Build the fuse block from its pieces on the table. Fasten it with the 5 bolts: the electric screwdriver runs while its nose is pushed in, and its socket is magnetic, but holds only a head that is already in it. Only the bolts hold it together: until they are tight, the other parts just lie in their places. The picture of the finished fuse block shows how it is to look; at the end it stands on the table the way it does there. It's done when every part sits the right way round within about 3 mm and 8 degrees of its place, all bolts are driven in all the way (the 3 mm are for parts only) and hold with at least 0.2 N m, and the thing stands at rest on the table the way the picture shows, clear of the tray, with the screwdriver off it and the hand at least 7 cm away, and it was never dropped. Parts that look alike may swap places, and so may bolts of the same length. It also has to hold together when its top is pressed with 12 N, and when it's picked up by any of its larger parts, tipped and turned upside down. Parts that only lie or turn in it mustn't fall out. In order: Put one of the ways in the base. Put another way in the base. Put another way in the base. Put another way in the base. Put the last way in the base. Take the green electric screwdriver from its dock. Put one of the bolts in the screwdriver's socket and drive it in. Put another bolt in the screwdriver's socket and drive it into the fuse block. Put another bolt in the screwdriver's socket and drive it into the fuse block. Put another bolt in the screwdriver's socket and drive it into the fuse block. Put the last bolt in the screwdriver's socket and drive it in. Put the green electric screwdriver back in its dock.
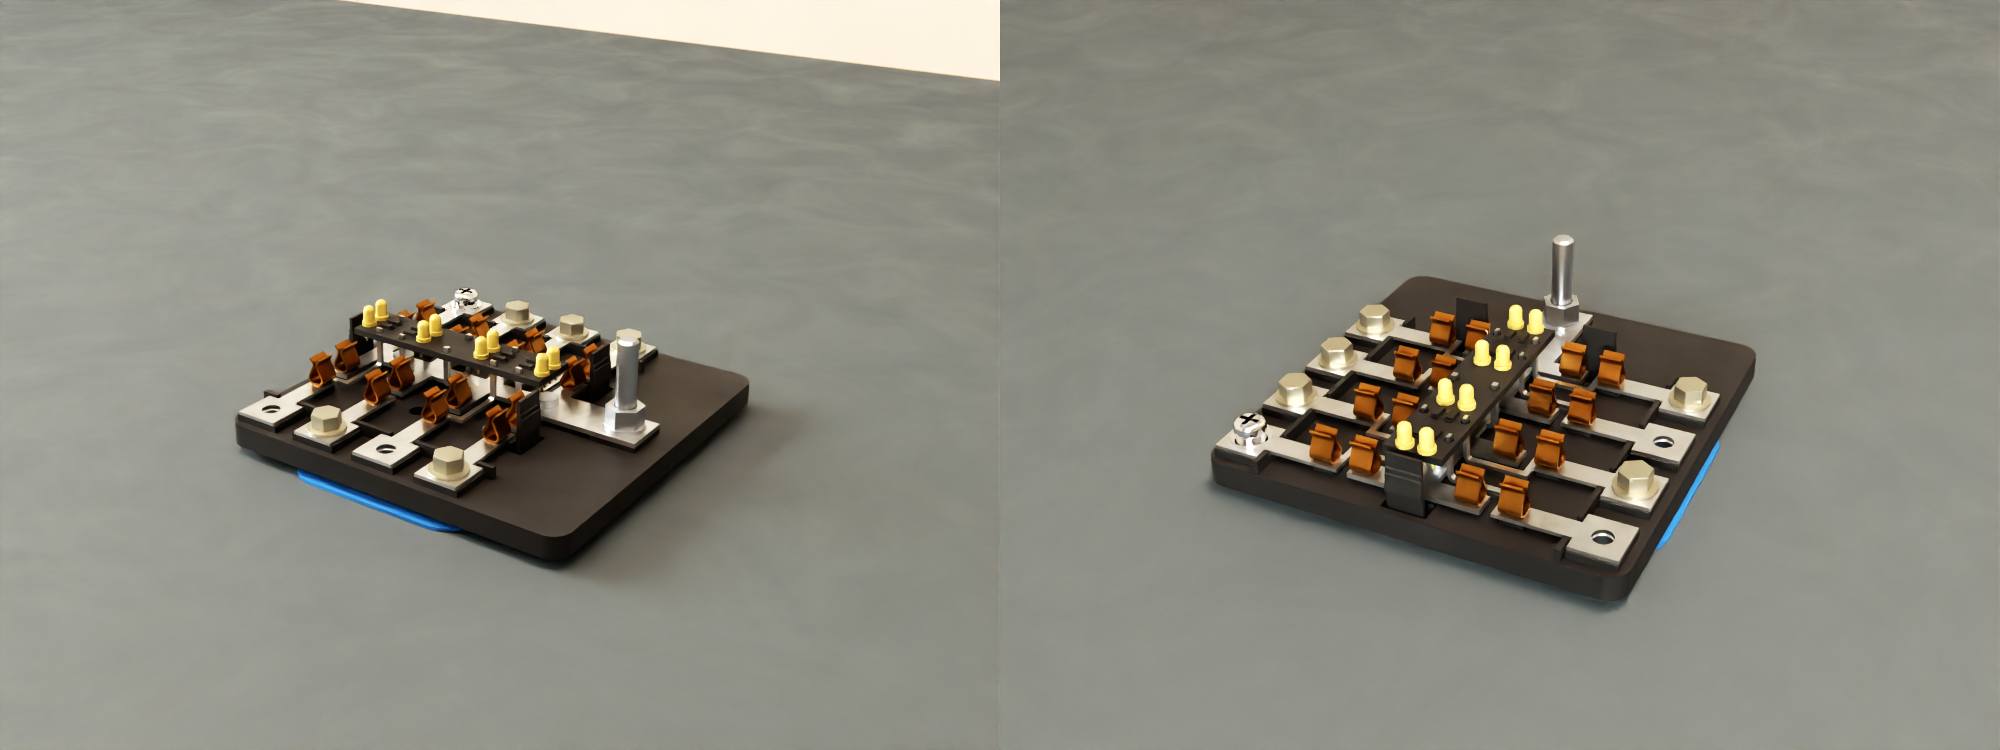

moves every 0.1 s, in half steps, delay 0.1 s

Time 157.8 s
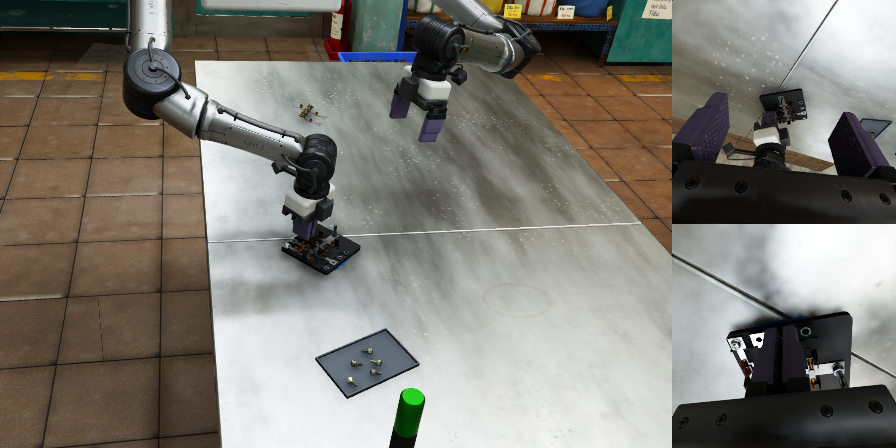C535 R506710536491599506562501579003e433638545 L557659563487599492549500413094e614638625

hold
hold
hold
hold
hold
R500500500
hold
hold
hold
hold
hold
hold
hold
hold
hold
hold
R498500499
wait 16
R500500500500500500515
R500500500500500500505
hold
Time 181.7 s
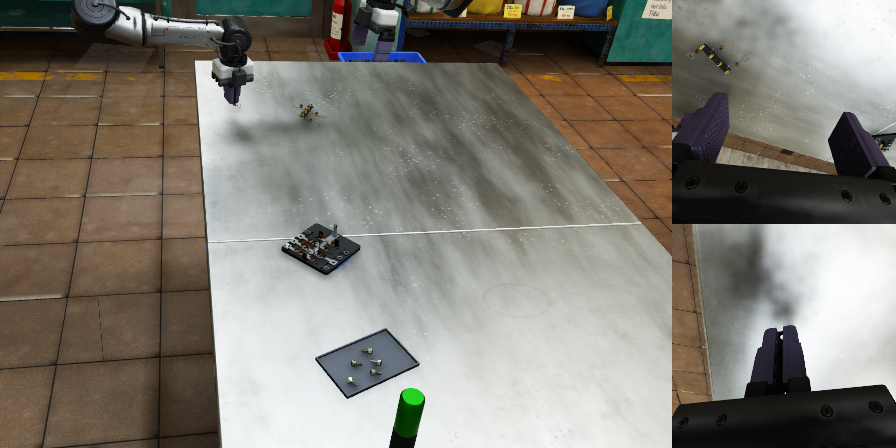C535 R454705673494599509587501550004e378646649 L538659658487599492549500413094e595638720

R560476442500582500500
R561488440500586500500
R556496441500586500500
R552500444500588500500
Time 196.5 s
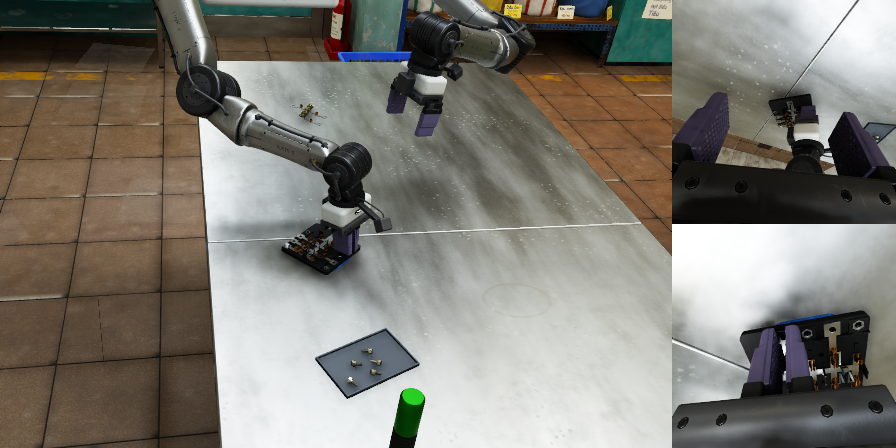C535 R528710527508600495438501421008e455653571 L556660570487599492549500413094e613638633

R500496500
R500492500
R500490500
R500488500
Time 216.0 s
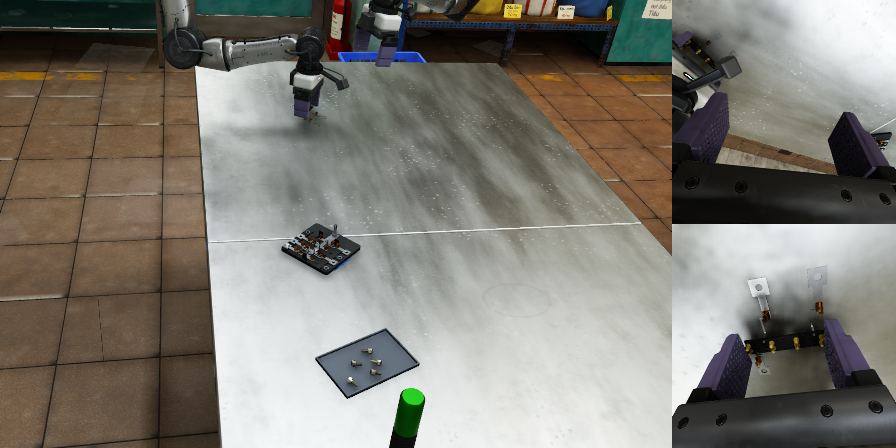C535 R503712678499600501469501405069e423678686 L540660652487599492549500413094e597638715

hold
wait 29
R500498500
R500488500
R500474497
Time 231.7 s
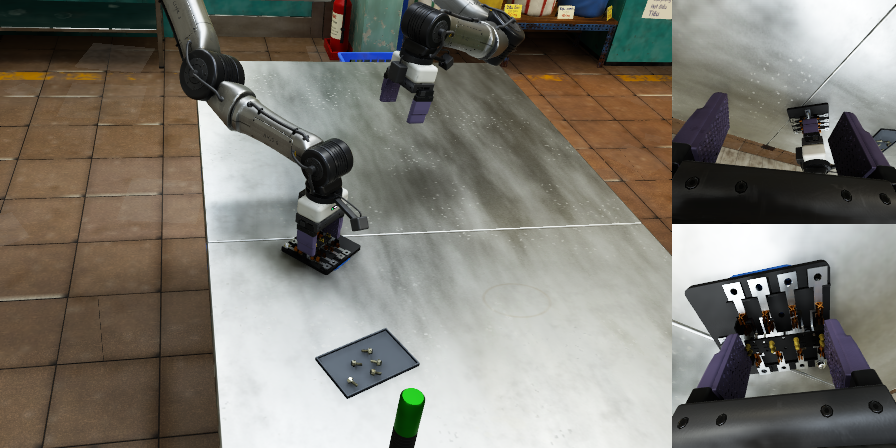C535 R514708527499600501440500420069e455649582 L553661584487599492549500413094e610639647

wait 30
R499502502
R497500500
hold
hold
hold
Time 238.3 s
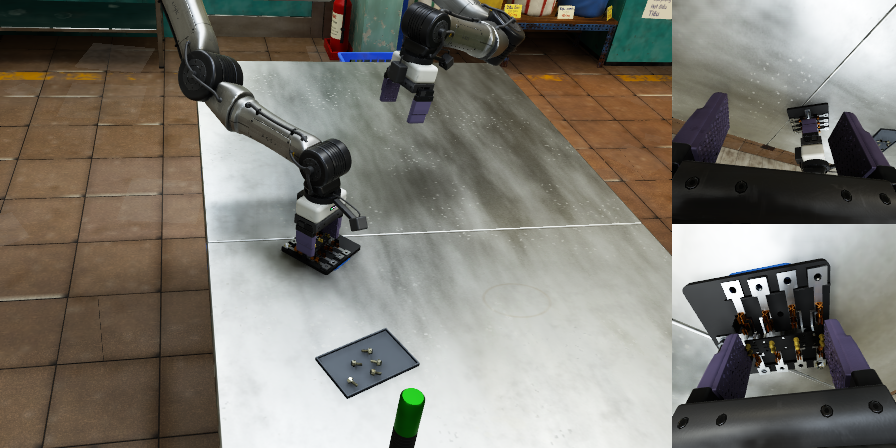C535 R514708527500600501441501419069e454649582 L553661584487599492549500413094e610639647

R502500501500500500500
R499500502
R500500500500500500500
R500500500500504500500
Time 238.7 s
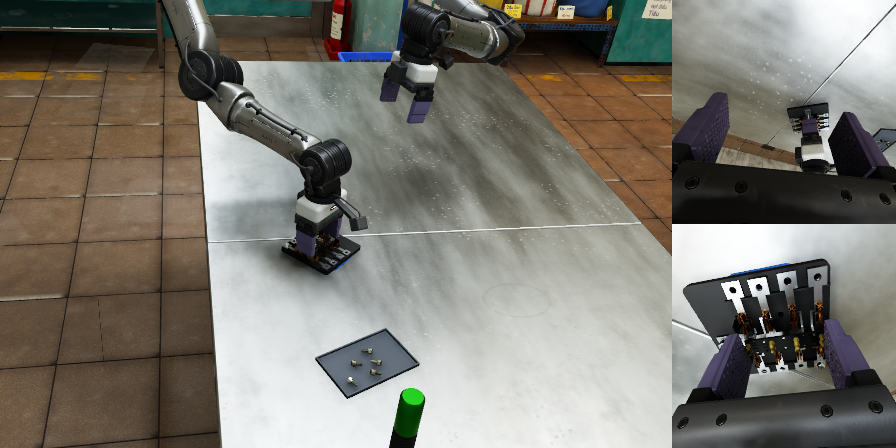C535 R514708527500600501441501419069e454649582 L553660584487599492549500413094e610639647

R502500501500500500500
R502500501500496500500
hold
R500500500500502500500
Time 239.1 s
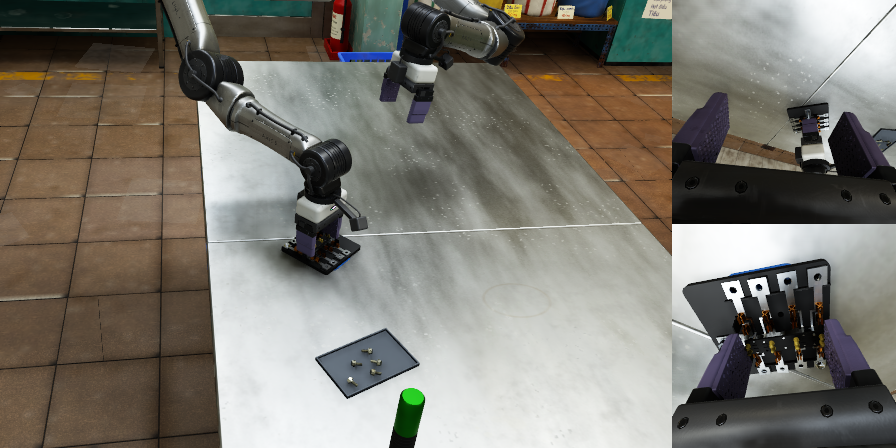C535 R514708527500600501441500419069e455649582 L553661584487599492549500413094e610639647

hold
hold
hold
hold
Re515508518
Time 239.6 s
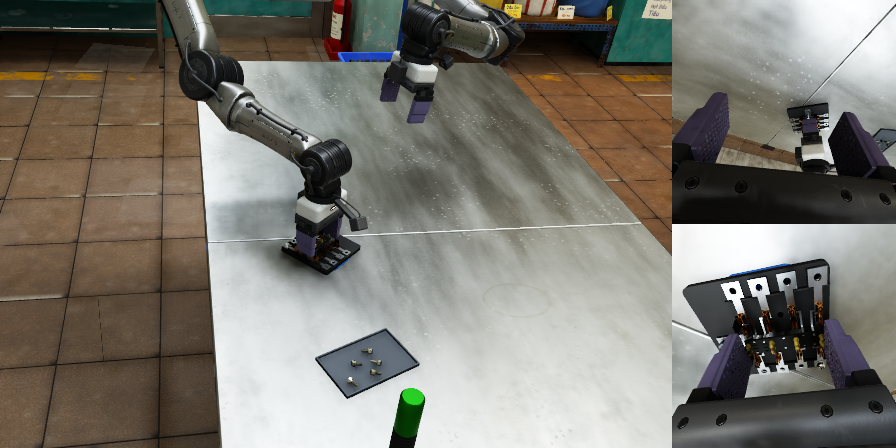C535 R514708527500600501440500420069e455649582 L553661584487599492549500413094e610639647

hold
hold
hold
hold
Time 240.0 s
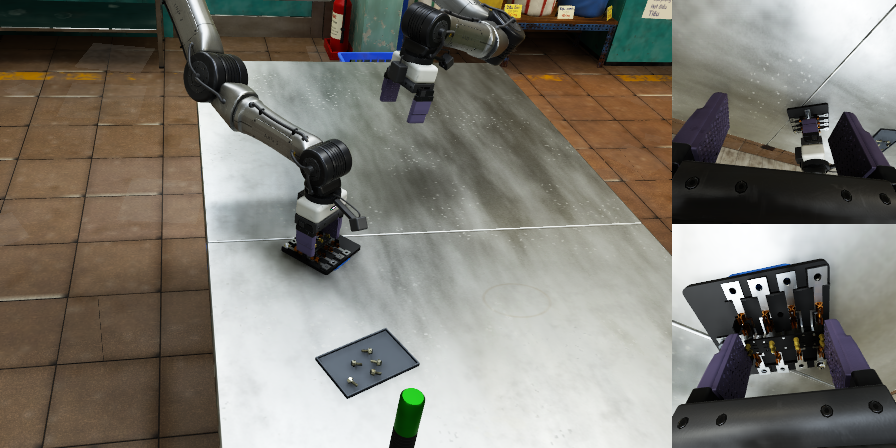C535 R514708527500600501440500420069e456650584 L553661584487599492549500413094e610639647

hold
hold
hold
hold
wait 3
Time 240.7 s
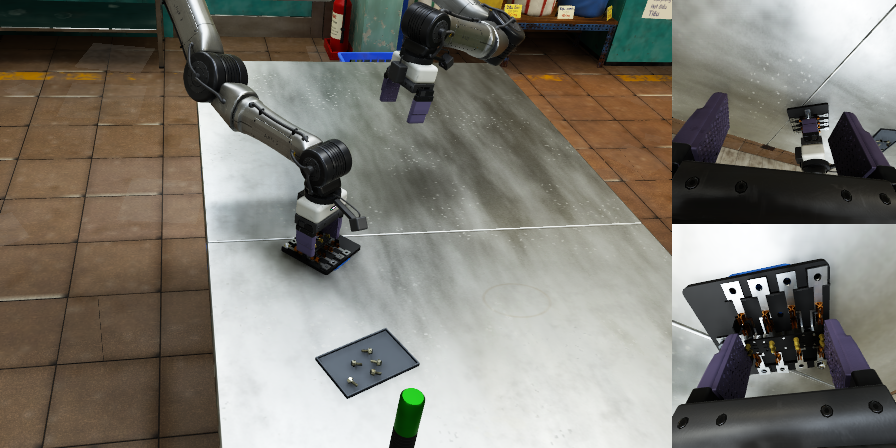C535 R514708527500600501440500420069e456650584 L553661584487599492549500413094e610639647

hold
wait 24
R500502500
hold
R500502500
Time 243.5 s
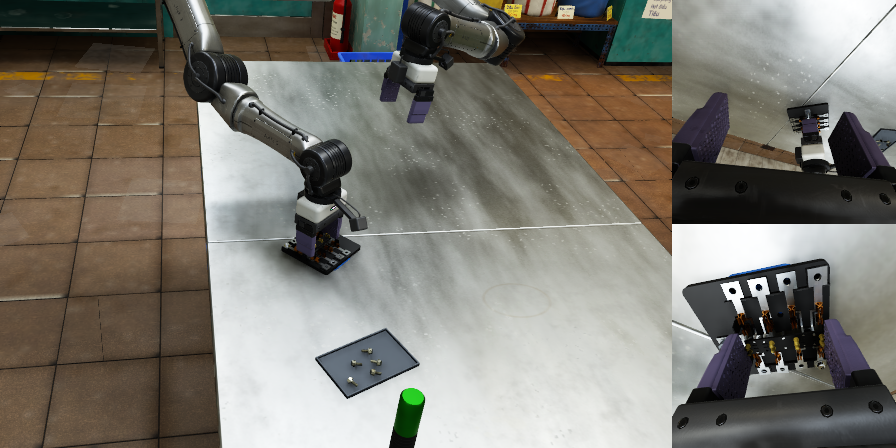C535 R514708527500600501440500420069e457650584 L553661584487599492549500413094e610639647

hold
hold
hold
hold
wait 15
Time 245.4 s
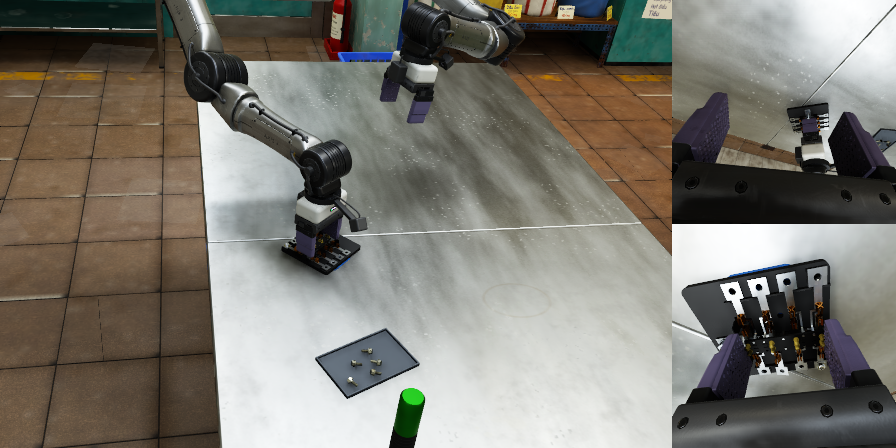C535 R514708527500600501440501420069e457650584 L553661584487599492549500413094e610639647

hold
hold
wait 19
R502500501501500498500
R502498501504500498500
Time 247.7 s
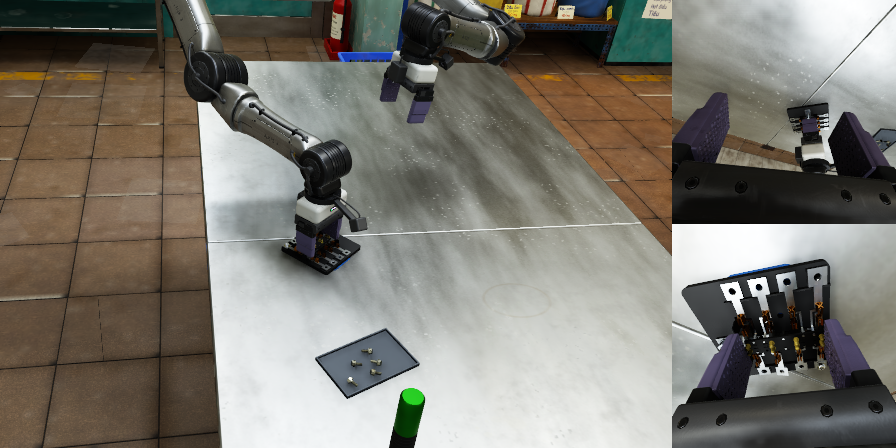C535 R514708527500600501440501420069e457650584 L553661584487599492549500413094e610639647

hold
R501498498
R498498499
R497498500
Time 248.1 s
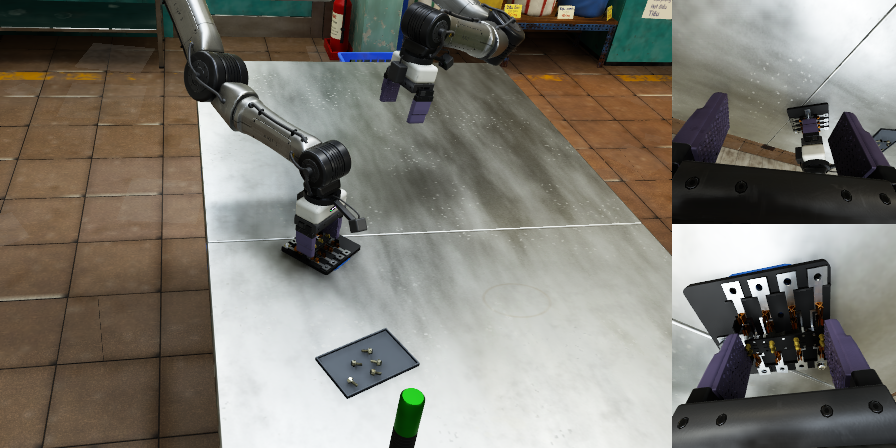C535 R514708527501600503440503420069e457650584 L553661584487599492549500413094e610639647

R498500503
R500500503
hold
R503500502
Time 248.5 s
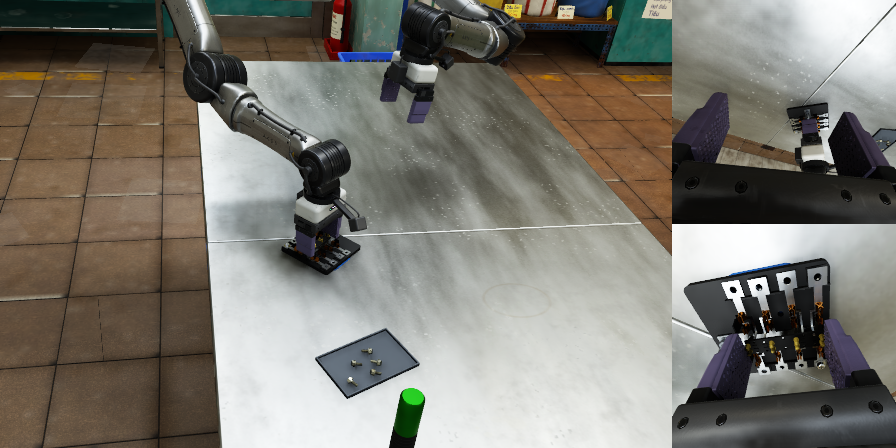C535 R514708527501600502440502420069e456650584 L553660584487599492549500413094e610639647

R503502500
R501500498499500502500
R498500499
R497500500
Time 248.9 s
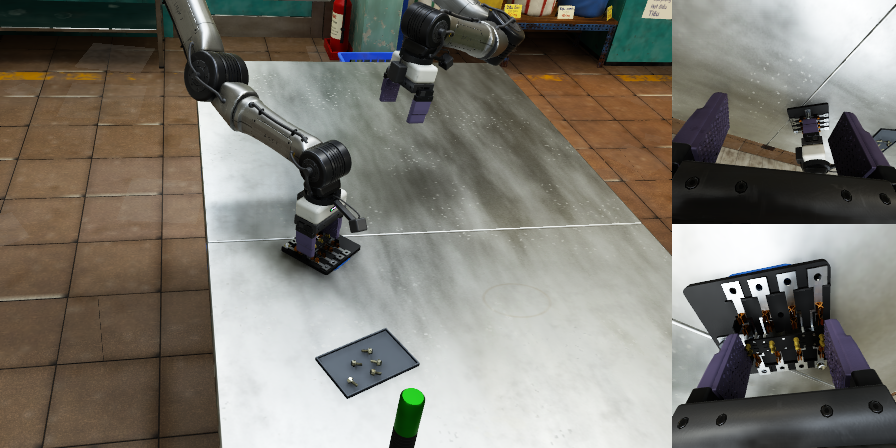C535 R514708527500600502440502420069e457650584 L553661584487599492549500413094e610639647

R498500503
R500500503
hold
R502500501
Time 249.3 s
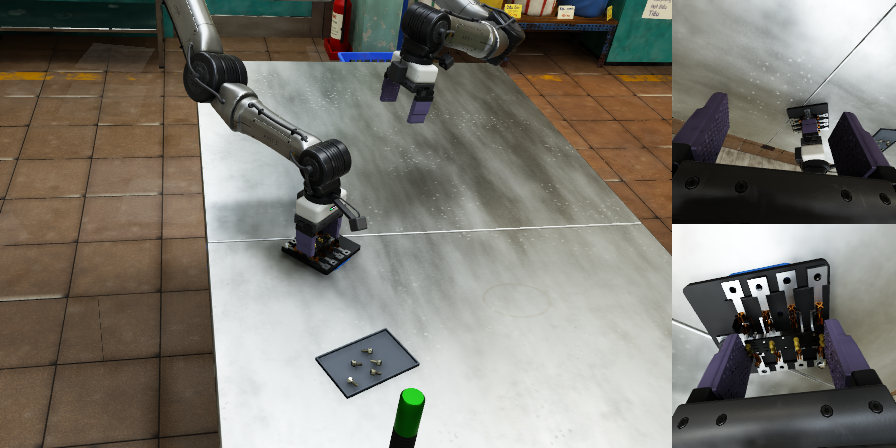C535 R514708527500600501440501420069e456650584 L553660584487599492549500413094e610639647

R503500500500500500500
R501500498
R498500499
R497500500497500500500
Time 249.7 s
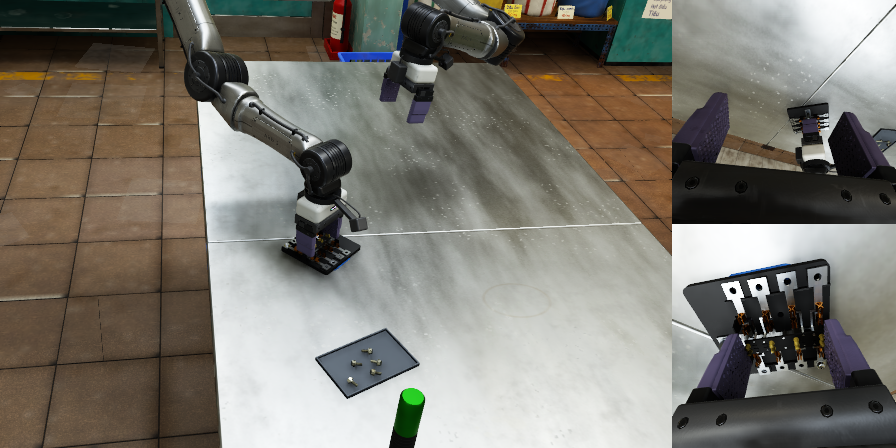C535 R514708527500600502440501420069e457650584 L553661584487599492549500413094e610639647

R498500503
R500500503
hold
hold
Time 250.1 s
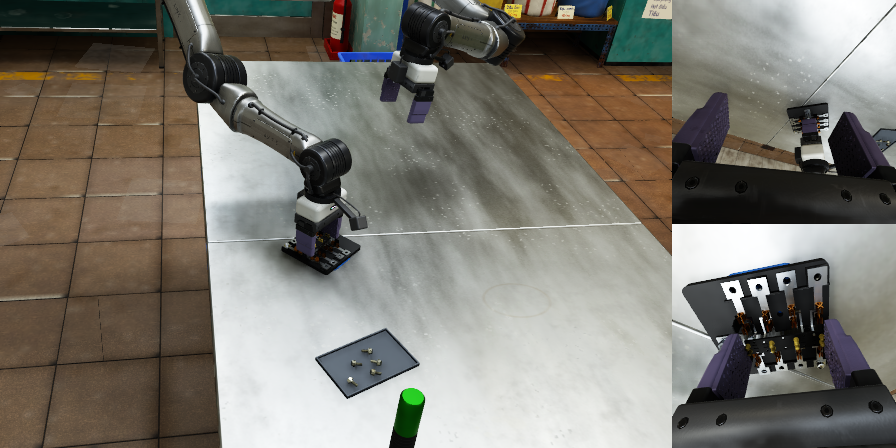C535 R514708527500600500441500420069e456651584 L553660584487599492549500413094e610639647

R500500500503500500500
hold
hold
hold
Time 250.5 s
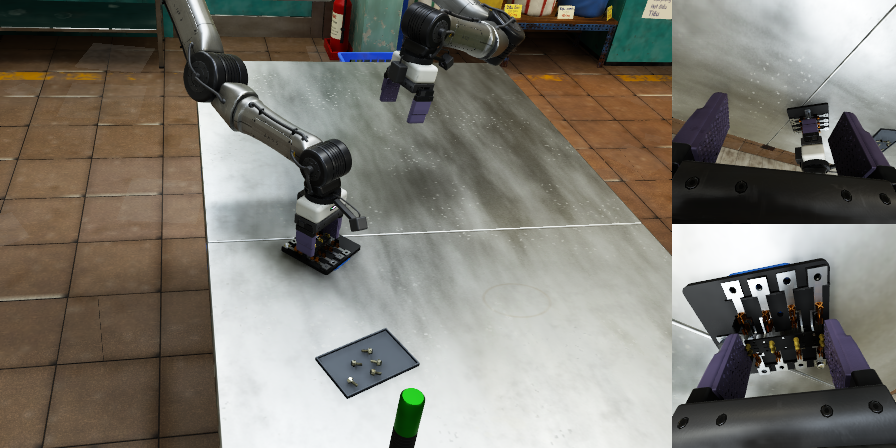C535 R514708527500600501441501420069e457650584 L553661584487599492549500413094e610639647

hold
Re516508519
hold
hold
hold
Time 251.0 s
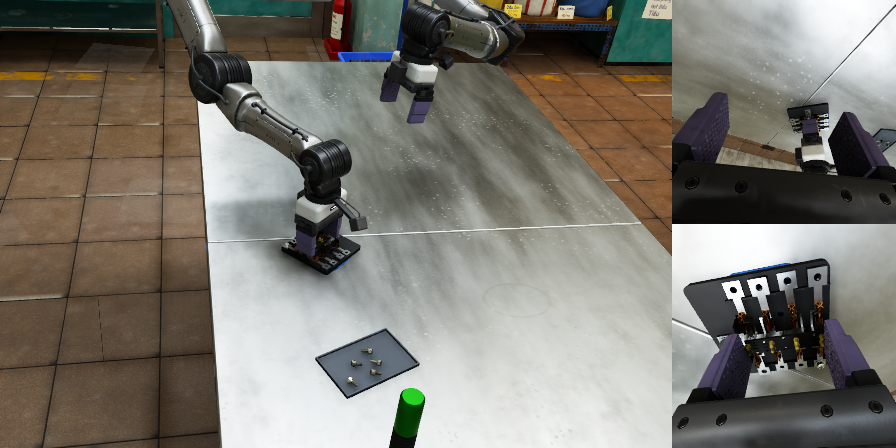C535 R514708527500600501441501420069e459651586 L553661584487599492549500413094e610639647

hold
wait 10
R500502500499500502500
hold
R500504500
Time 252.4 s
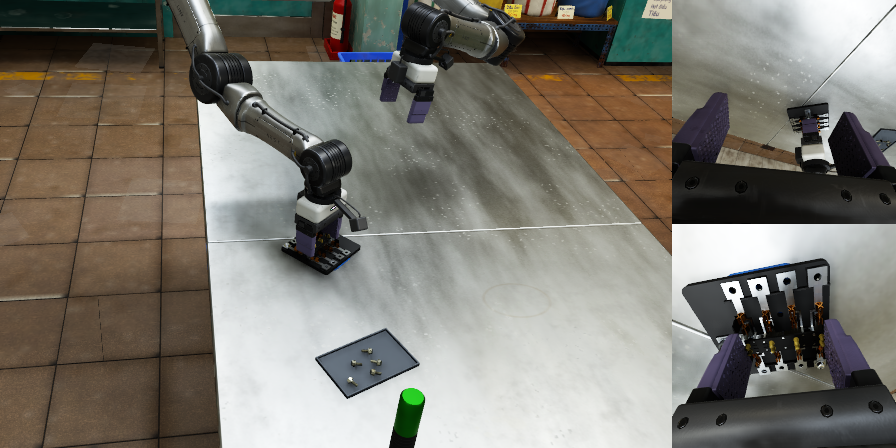C535 R514708527499600501441500420069e459651586 L553661584487599492549500413094e610639647

hold
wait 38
R500500500498500499514
R500500500498500499508
hold
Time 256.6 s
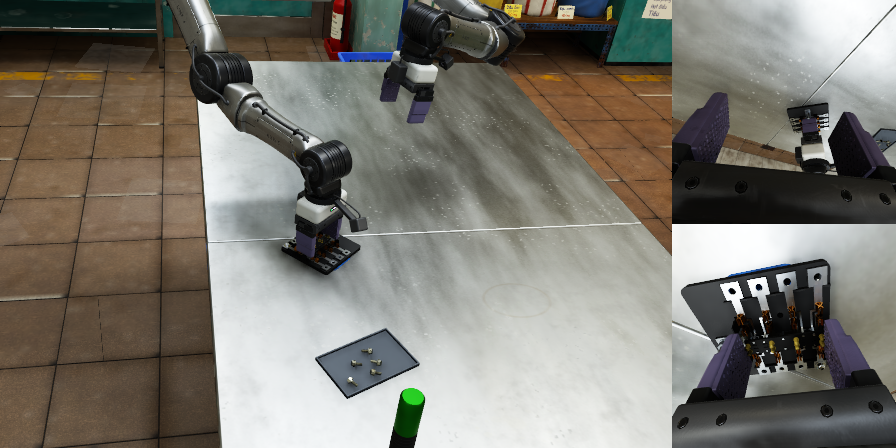C535 R514708527500600500441500420069e458652586 L553661584487599492549500413094e610639647

hold
hold
hold
hold
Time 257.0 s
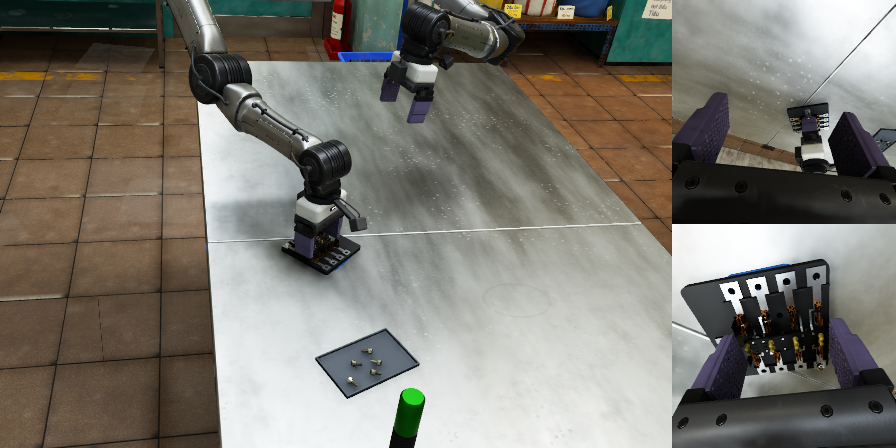C535 R514708527500600500441500420077e458652586 L553661584487599492549500413094e610639647

R502498501
R502494501
R500486500
R498476499
R500468500
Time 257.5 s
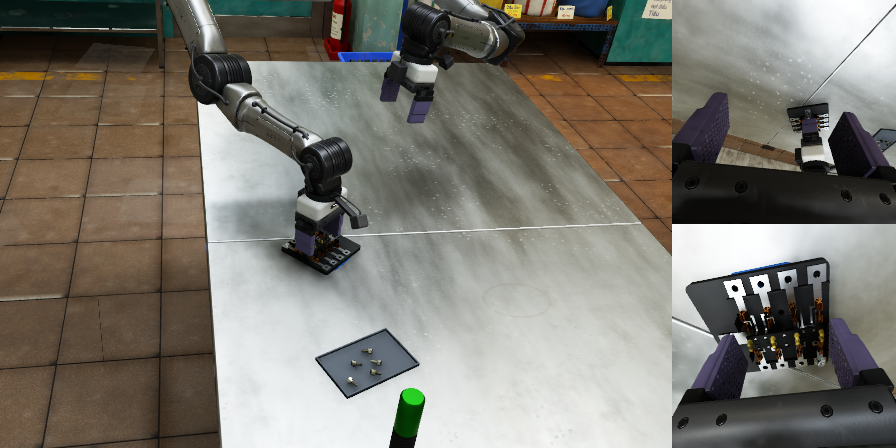C535 R514706527500600500441500420077e458652587 L553661584487599492549500413094e610639647

R500466500
R500478500
R500492500
hold
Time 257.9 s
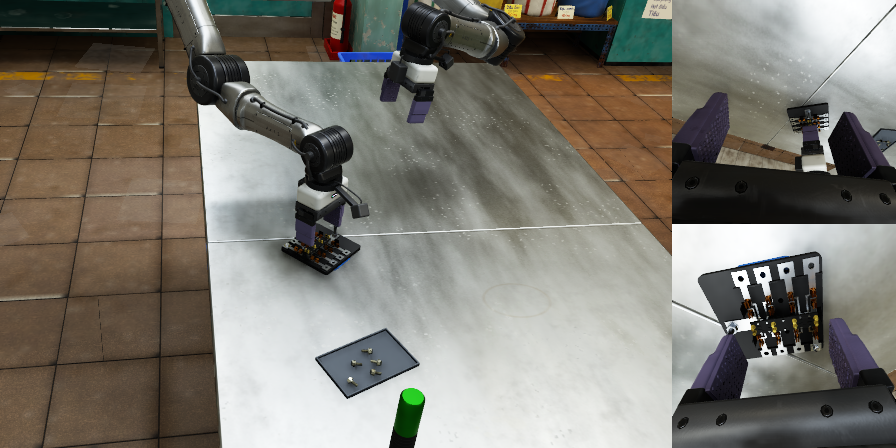C535 R514701527500600500441500420077e457652586 L553661584487599492549500413094e610639647

hold
Re508498506
hold
hold
hold
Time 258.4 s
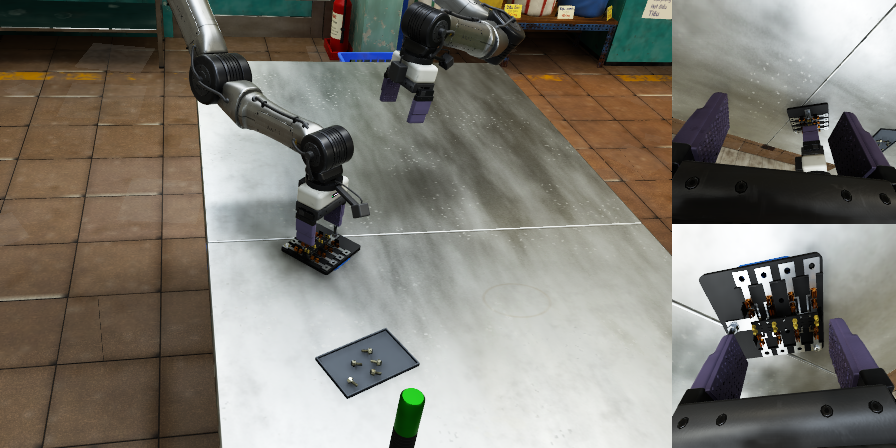C535 R514701527500600500441500420077e458652587 L553660584487599492549500413094e610639647

hold
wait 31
R500500500500500500517
R493496503
R483490507
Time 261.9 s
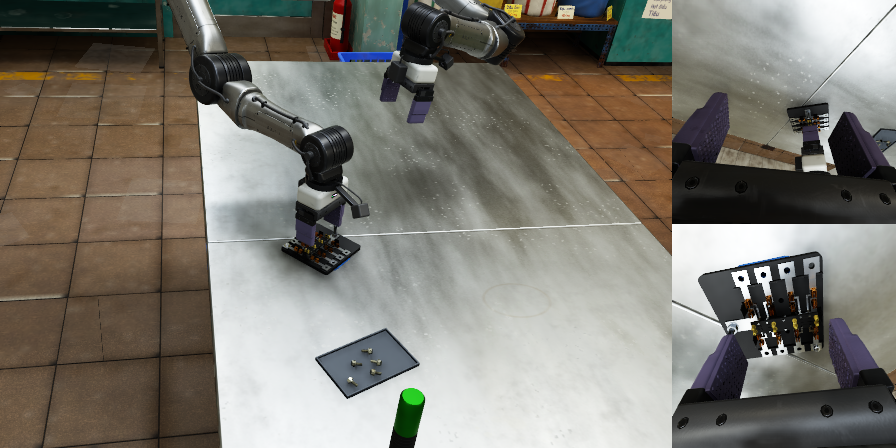C535 R514701527500600500441500420077e458652587 L553661584487599492549500413094e610639647

R462482515500496500500
R445474523500494500500
R426466529498490499500
R417460532498486496500
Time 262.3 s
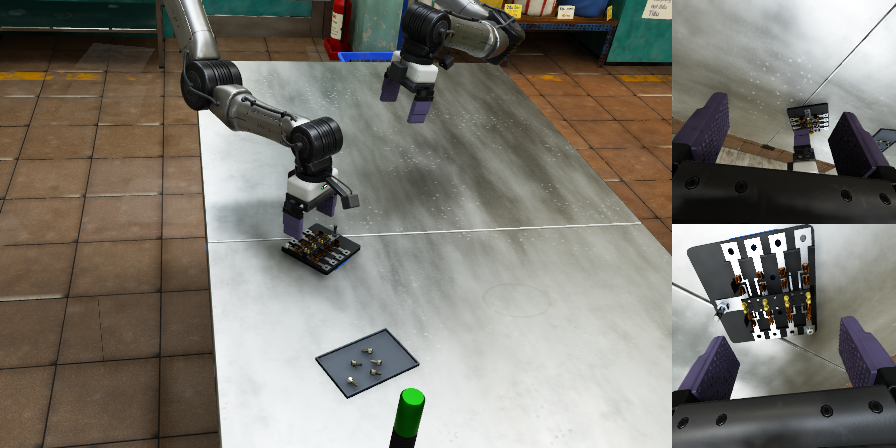C535 R506697531500600500443500418094e448661591 L553660584487599492549500413094e610639647

R410456534498484496500
R409456536500484497500
R409456536500482497500
R410456534499480494500e386512491
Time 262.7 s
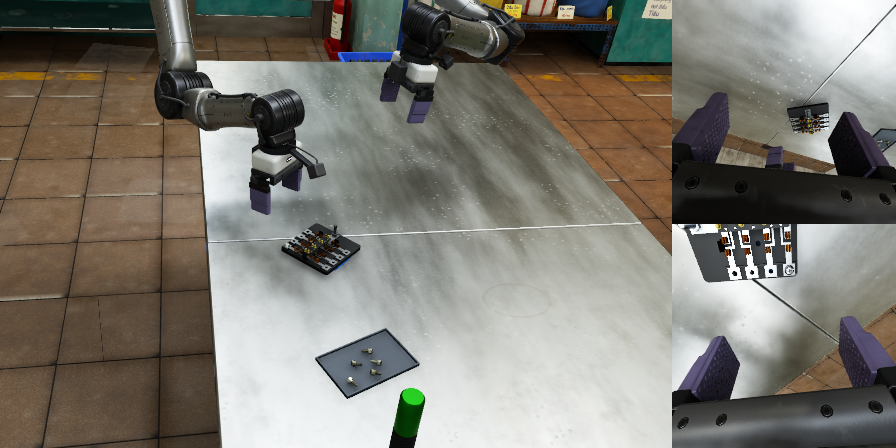C535 R490689537503600498451500413094e436667595 L553661584486599492549500413094e610639647

R410456534499480494500e357492468
R405454534499480494500e352476467
R407452535501480496500e367472480
R410454537501480496500e371462485
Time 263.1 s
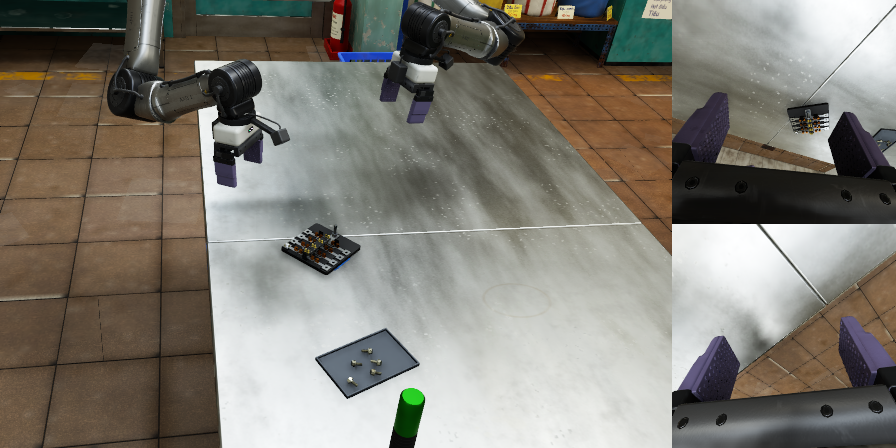C535 R471679544507600497464500407094e410668592 L553661584486599492549500413094e610639647

R410454537501480496500e366448486
R407452535501482496500e360432487
R408452533501482496500e359418492
R411454533502484494500e364406499
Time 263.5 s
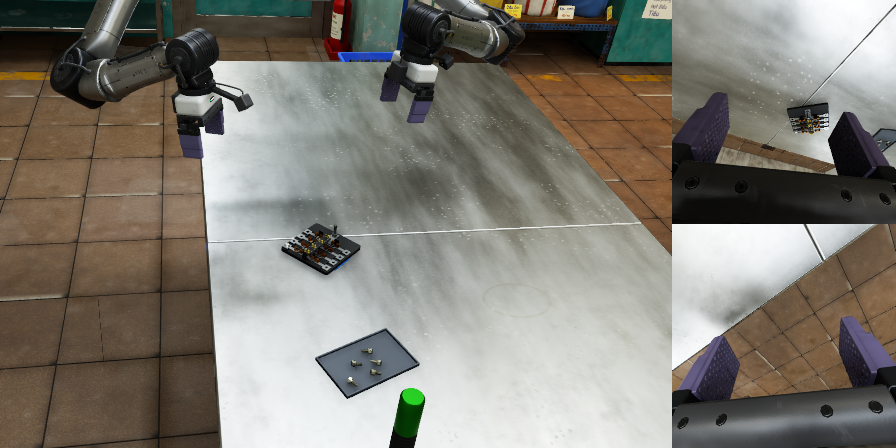C535 R453670552511599497477500403094e383658589 L553660584486599492549500413094e610639647

R419460531502488494500e377402509
R429466528501490496500e400414518
R447474519
R466482513501496498500
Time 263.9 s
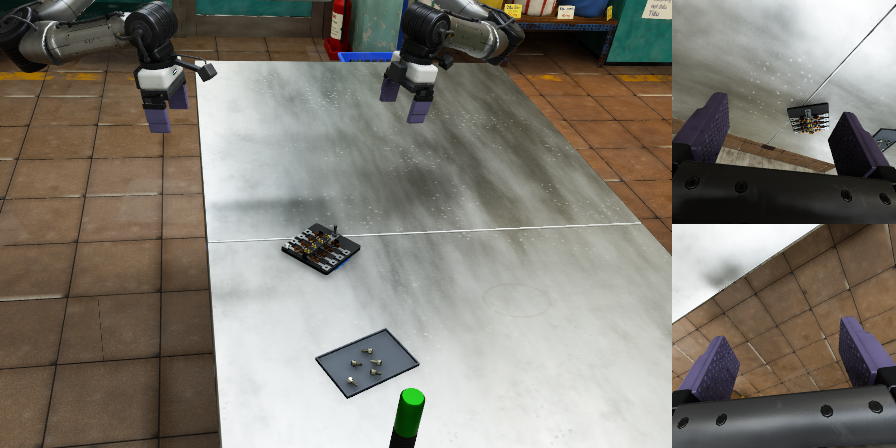C535 R435661559514599498487500401094e356637592 L553661584486599492549500413094e610639647

R485490507
R494496501
hold
hold
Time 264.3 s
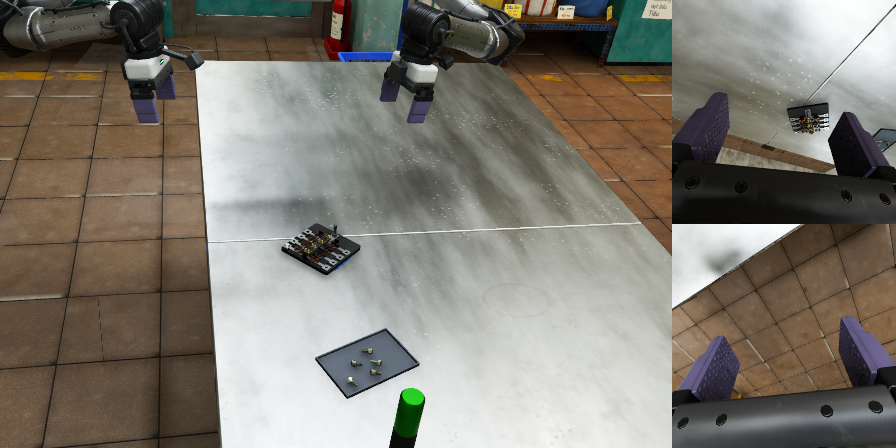C535 R432659560515599499488501401094e354635593 L553661584487599492549500413094e610639647

hold
B501500500
B505500500
B512500500
B520499500
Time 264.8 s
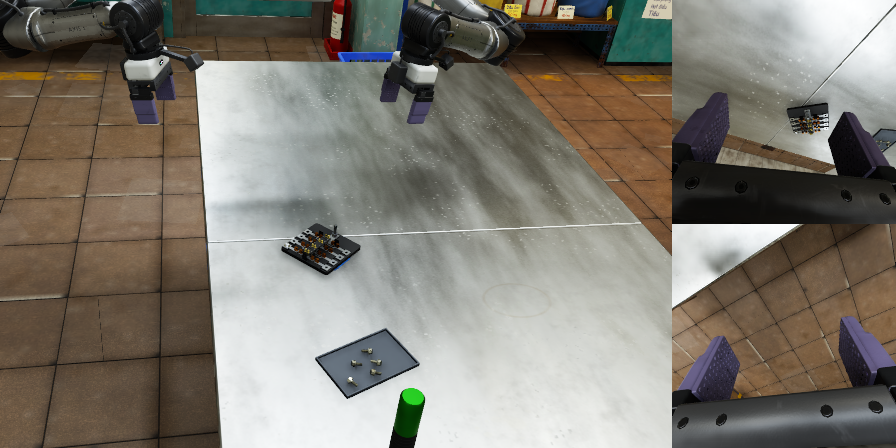C535 R432659559515599499488501401094e354635593 L553661583487599492549500413094e610639646

B528499500
B535500500
B541500500
B546500500
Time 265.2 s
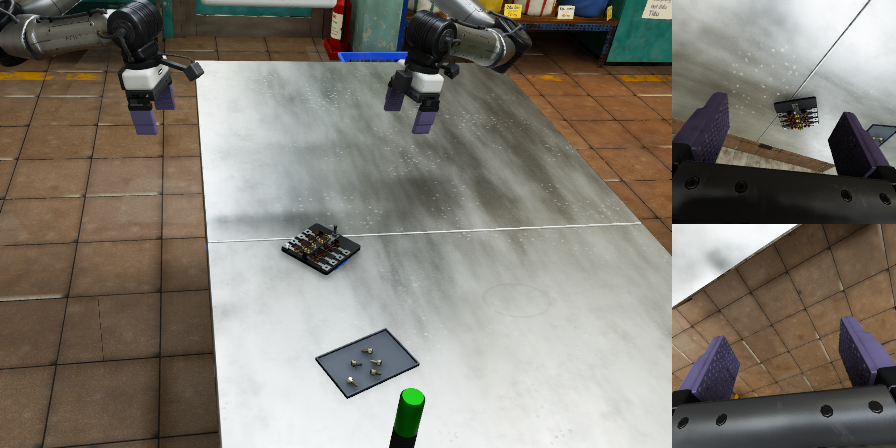C535 R435659545515599499488501401094e356635578 L556661569487599492549500413094e613639632

B552500500
B558499500
B563499500
B566500500
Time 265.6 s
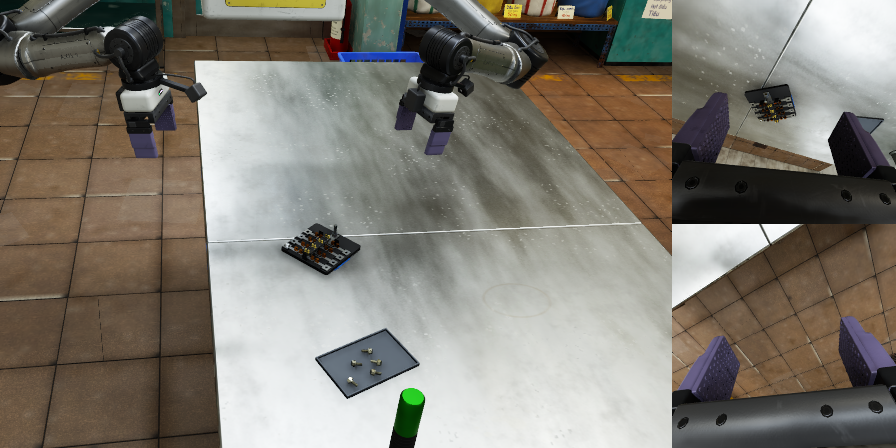C535 R439659526515599499488501401094e360635562 L560661550487599492549500413094e616639616

B570500500
B572499501
B575499501
B576499500
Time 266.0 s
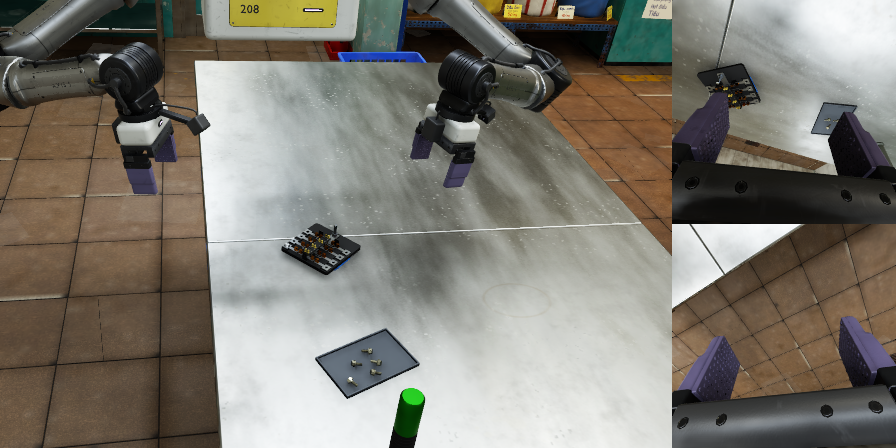C535 R444659497515599499488501401094e365635534 L565661522487599492549500413094e621639588

B577499500
B577499500
B577500500
B576500500
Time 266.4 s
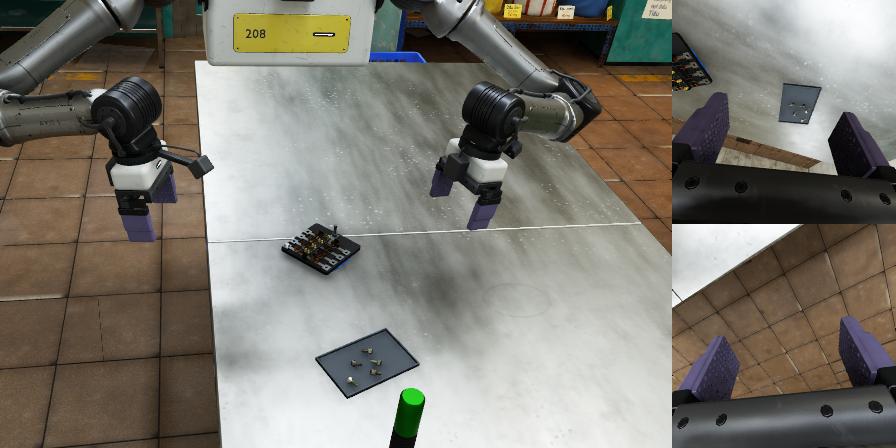C535 R450659466515599499488501401094e371635503 L571661490487599492549500413094e627639557

B573499500
B570499500
B567499500
B563499500
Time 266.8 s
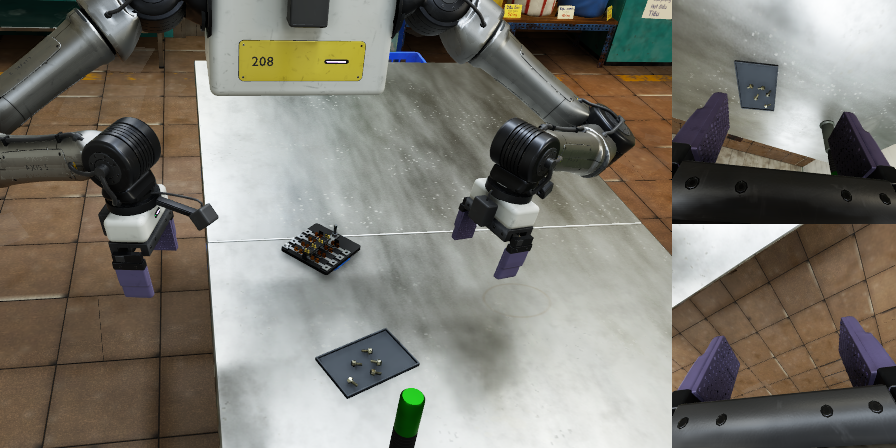C535 R457659433515599499488501401094e378635467 L578661458487599492549500413094e635639521

B559500500
B554500500
B548499500
B542499500
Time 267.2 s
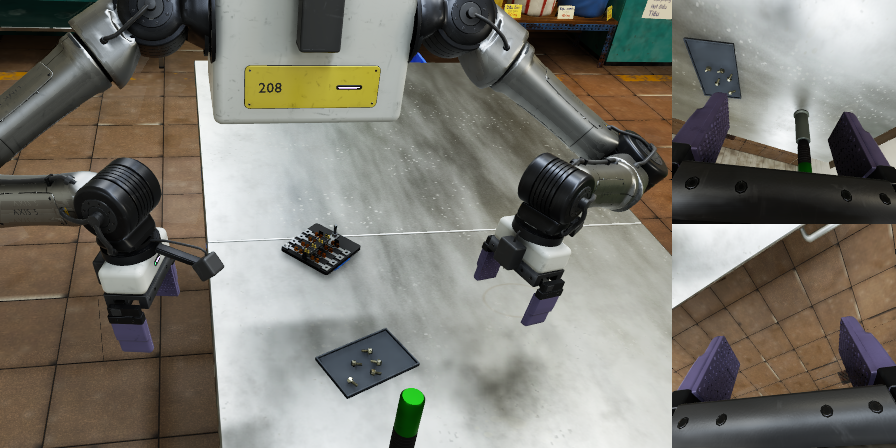C535 R461659411515599499488501401094e383635445 L582660436487599492549500413094e639639499

B535500500
B529500501
B522500501
B515500500
